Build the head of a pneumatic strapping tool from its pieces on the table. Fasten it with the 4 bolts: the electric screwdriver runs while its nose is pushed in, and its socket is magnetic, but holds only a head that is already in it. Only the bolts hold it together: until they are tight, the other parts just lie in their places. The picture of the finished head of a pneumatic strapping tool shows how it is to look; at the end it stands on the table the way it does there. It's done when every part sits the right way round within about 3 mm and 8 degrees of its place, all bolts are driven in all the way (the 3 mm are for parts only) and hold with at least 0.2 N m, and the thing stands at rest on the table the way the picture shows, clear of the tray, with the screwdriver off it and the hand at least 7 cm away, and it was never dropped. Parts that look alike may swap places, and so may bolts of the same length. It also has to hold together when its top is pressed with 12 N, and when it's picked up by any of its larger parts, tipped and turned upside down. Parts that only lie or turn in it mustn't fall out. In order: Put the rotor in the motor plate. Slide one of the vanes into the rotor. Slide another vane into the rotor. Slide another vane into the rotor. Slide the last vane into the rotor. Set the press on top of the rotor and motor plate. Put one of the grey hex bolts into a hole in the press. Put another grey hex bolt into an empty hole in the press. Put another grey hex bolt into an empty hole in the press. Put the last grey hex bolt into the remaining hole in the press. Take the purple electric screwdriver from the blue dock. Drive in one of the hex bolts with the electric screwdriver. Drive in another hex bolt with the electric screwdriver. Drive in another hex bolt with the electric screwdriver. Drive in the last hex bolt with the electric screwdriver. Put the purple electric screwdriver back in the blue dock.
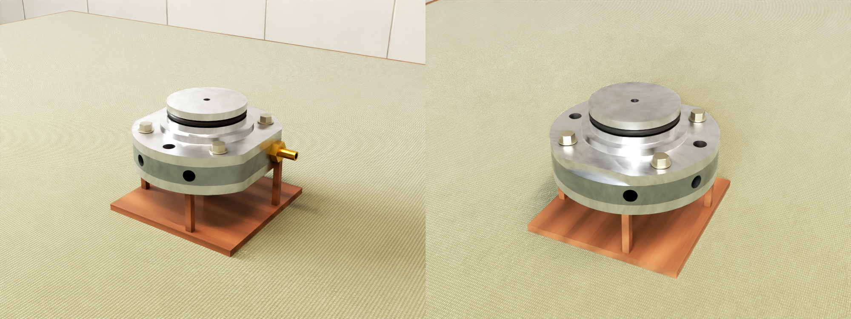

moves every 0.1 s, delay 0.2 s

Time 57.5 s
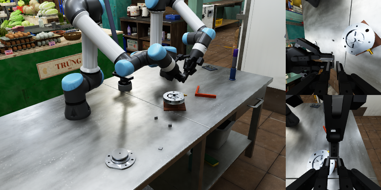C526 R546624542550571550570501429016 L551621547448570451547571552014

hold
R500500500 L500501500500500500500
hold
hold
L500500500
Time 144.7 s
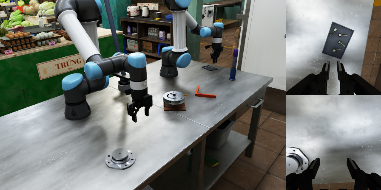C526 R486645476501600502575498566069 L641652705500600499571501570019

R474502457499500501505
R474502456
R474502457499500501505
R475505460
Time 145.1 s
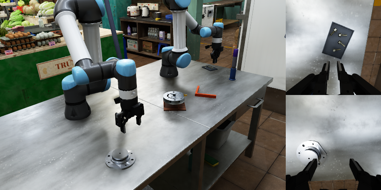C526 R474646455500600502575499566085 L641652705500600500571500570019

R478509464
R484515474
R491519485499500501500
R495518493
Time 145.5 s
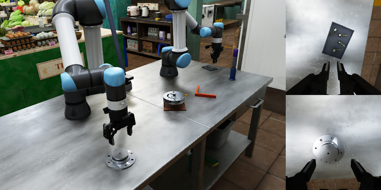C526 R467650442500600502575499566084 L641652705500600500571500570019

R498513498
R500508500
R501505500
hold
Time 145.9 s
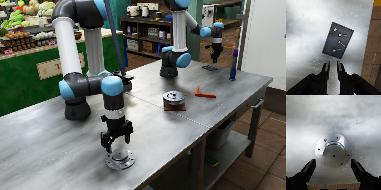C526 R465656440499600501575500566084 L641652705500600500571500570019

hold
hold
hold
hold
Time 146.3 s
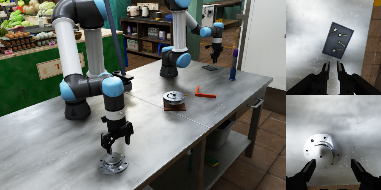C526 R466656440499600501575500566084 L641652705500600500571500570019

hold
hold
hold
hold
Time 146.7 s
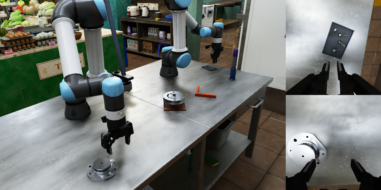C526 R466656440499600501575500566084 L641652705500600500571500570019

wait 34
R499500499
R492501494
R485502487
R481502483
R479502482
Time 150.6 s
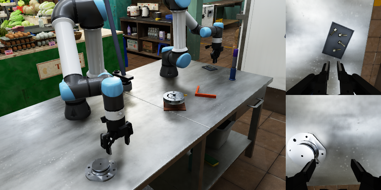C526 R463656439499600501575500566084 L641652705500600500571500570019

R483502485
R489501491
R493500495
R496500497 L500500500
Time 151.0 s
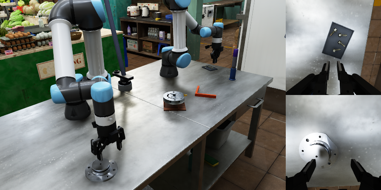C526 R456657431500600501575499566084 L641652705500600500571500570019

R498500498
hold
hold
hold
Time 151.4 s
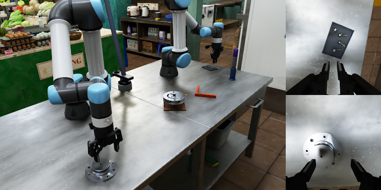C526 R454657430499600501575500566084 L641652705500600500571500570019

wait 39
R498500499
R493500495
R489500492
R488500491
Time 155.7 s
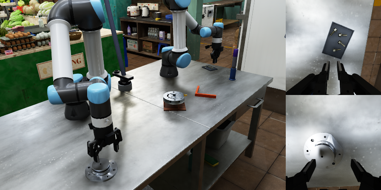C526 R453657429499600501575500566084 L641652705500600500571500570019

R489500492
R492500494
R495500496
R497500497
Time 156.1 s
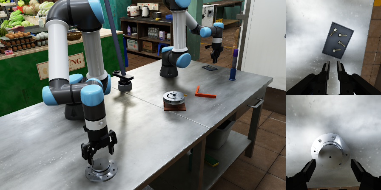C526 R449657426500600501575500566084 L641652705500600500571500570019

hold
hold
R500500500
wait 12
R500501500
R499506500
R499512500
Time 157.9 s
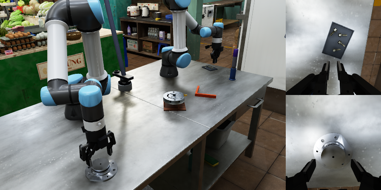C526 R448657425500600501575500566084 L641652705500600500571500570019

R499515500
R500513500
R500509500
R500506500
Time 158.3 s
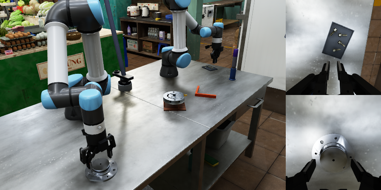C526 R448662425499600501575500566084 L641652705500600500571500570019

R500504500
R500503500
hold
R500501501
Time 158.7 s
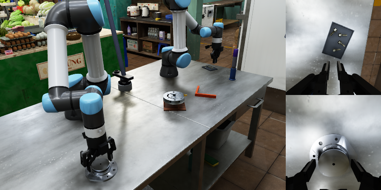C526 R448665425500600501575500566084 L641652705500600500571500570019

R500500501500500500460
R500500500500500500460
R500500500500500500460
R500501500500500500490
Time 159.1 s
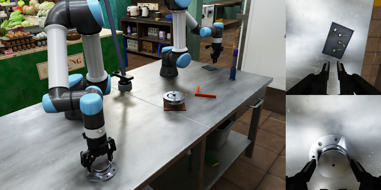C526 R448665425500600501575500566069 L641652705500600500571500570019

R500501500500500500490
R500501500500500500490
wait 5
R500501500
hold
hold
hold
R500498500
R501490502
R504482506500502500500
R510475512500504500500
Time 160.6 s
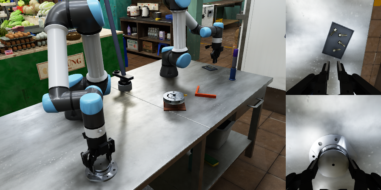C526 R448664426499600501575500566069 L641652705500600500571500570019

R516479522500507500500
R523485531500509500500
R528491538500511500500
R529492540500512500500
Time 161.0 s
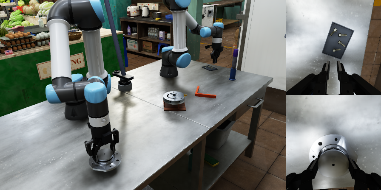C526 R456656437499600501582500557069 L641652705500600500571500570019

R529491540500513500500
R530491540501514499500
R530491540501515499500
R530491541501515500500
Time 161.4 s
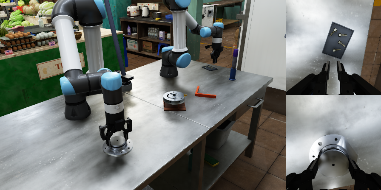C526 R468653455499600501592500539069 L641652705500600500571500570019

R529491542500516500500
R529491542500516499500
R529490542501517499500
R530489541501517499500
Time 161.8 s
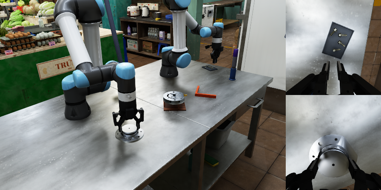C526 R478650471499600500598501519069 L641652705500600500571500570019

R531489541501517499500
R531489541501517499500
R530490541501517500500
R530490541501517500500
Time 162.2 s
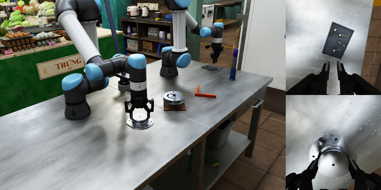C526 R491646489499600500600501493069 L641652705500600500571500570019

R530491541501517499500
R529491540500516499500
R529491541500516499500
R529491539501515499500
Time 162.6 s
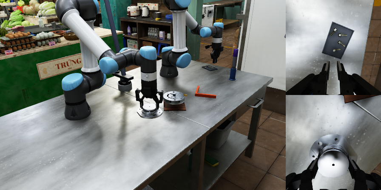C526 R503643507499600500594501467069 L641652705500600500571500570019

R529493538501514499500
R529493538501513499500
R529492539501512499500
R529491540501511500500
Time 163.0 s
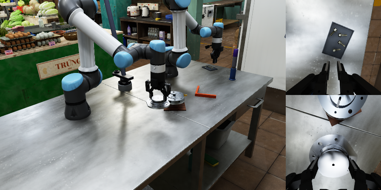C526 R516640527500600500584500445069 L641652705500600500571500570019

R526492536500509500500
R520495529501507499500
R514499520501505499500
R508503510
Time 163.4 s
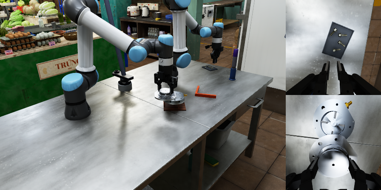C526 R525638540499600500576500436069 L641652705500600500571500570019

R504505504500501500500 L500500500
R501505500
R500503499
hold
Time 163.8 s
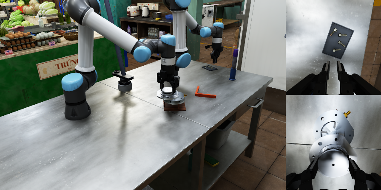C526 R527640543499600500575501434069 L641652705500600500571500570019

hold
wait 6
R501498501
R510499510
R527501527500500499500
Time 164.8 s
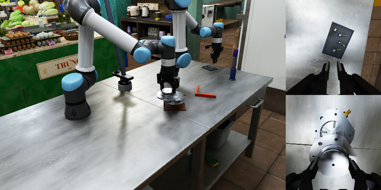C526 R527641543500600500575501434069 L641652705500600500571500570019

R533503535
R523503526
R509500510
hold
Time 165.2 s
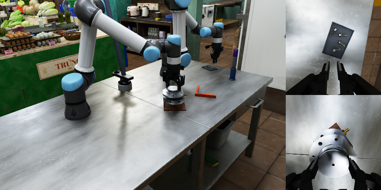C526 R538642555500600499575500434069 L641652705500600500571500570019

R499498500 L500500500
hold
R500500500
R500502500 L500500500
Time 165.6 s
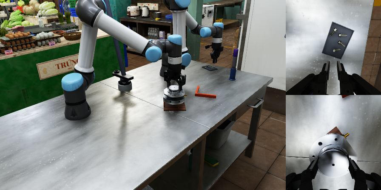C526 R538642555501600500575500434069 L641652705500600500571500570019

R500503500
R500503500
R500503500
R500503500
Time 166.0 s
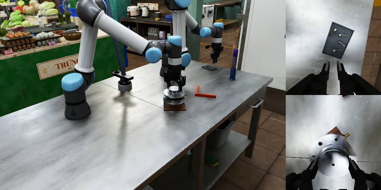C526 R538644555500600500575500434069 L641652705500600500571500570019

R500503500
R500504501
R501504501
R501504500
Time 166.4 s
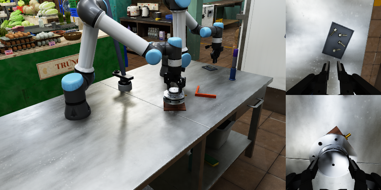C526 R538646555500600500575500434069 L641652705500600500571500570019

R500503499
R500498500
hold
hold
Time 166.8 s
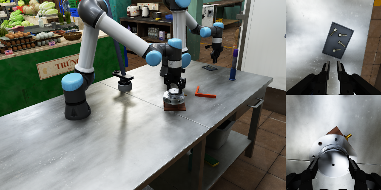C526 R538647555501600500575500434069 L641652705500600500571500570019

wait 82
R500499500
R499501500
R499503500
hold
hold
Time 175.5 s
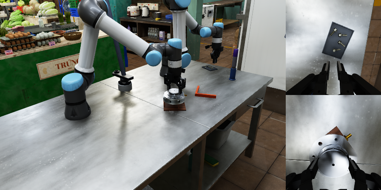C526 R538648555500600500575500434069 L641652705500600500571500570019

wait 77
R500503500500500500516
hold
hold
hold
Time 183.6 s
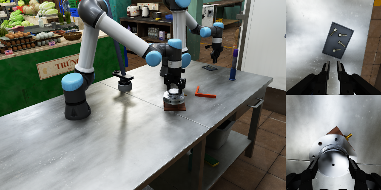C526 R538648555500600500575500434085 L641652705500600500571500570019

R500498500 L500500501500499500500
R499491500 L498502505500493500500
R498483498 L497503511500484500503
R494477493501495499500 L496504516500474500503
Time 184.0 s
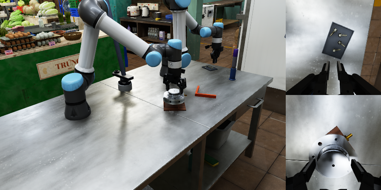C526 R538647555500600500575500434085 L641653706500600500568500573019

R490475486502489498500 L496505517500467500494
R481476477502483497500 L496505517500463500500
R474480470502478496500 L496504516500461500493
R471482464502473495500 L496504516501460500500
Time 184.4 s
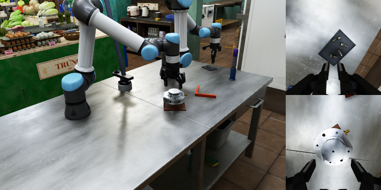C526 R532636548504600503586498449085 L639655713500600499521501598014

R470485462503470494500 L497505516501460500500
R470486462502468493500 L496505517500460500500
R470486463501468492500 L495505517500462500497
R469486463500468492500 L496506515501468500500
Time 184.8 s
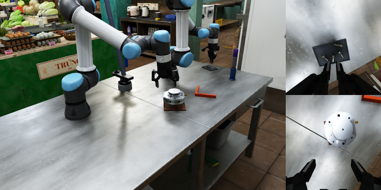C526 R521630533511599510599491486085 L637657720500600499469501595014

R469485463500467491500 L497507511501474500500
R469484462499469491500 L498507507500483500500
R470485462498471491500 L499506504500491500500
R471485464498474492500 L499505502
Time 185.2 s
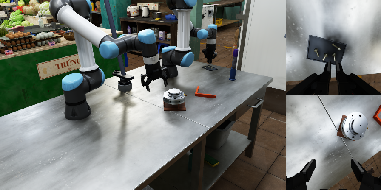C526 R508624517518597518592477532085 L636659725500600499435501576011

R474486468499478493500 L500504500500499500500
R480489474499484495500
R486493480499490497500
R490495486499494498500
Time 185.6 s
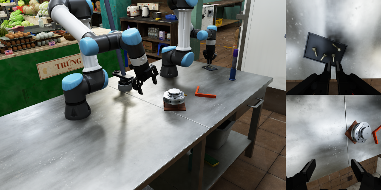C526 R498618503523594523573467560085 L636661725500600499432501573011

R493497491499497499500
R496498495500498500500
R498498497
R499499498
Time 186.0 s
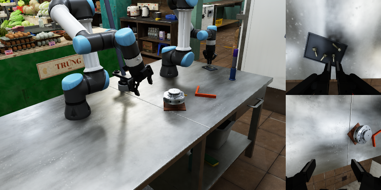C526 R494616499524594525568466565085 L636661725500600499432501573011

hold
hold
hold
hold
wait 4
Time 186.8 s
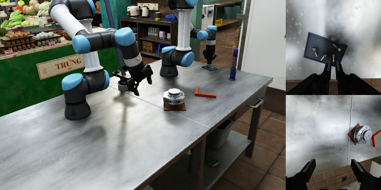C526 R494616499524594525568466565085 L636661725500600499432501573011

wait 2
L500502500
L500504500
L500505500
L500505500500499500500
L500505500
L500504500
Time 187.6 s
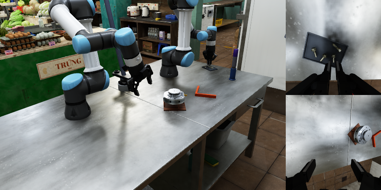C526 R494616499524594525568466565085 L636663725500600499432501573011

L500505500
L500505500
L500505500
L500505500
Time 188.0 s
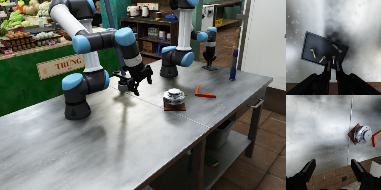C526 R494616499524594525568466565085 L636665725500600499431501573011

L499506499
L499505500
L500500500
hold
